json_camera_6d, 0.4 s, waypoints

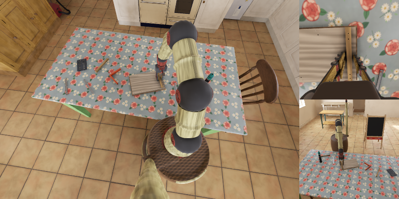R 95 -206 1104, 0 39 92, 98 -20 8, 30. Base. Camera 1723, 0 -40 -92
{"arm": {"position": [0.095, -0.206, 1.104], "rotation": [-0.219, -0.898, 0.380, 0.976, -0.203, 0.083], "gripper": 0.030}, "base": [0.000, 0.000, 0.000]}

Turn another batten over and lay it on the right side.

{"arm": {"position": [0.100, -0.220, 1.064], "rotation": [-0.198, -0.903, 0.381, 0.980, -0.184, 0.074], "gripper": 0.030}, "base": [0.000, 0.000, 0.000]}
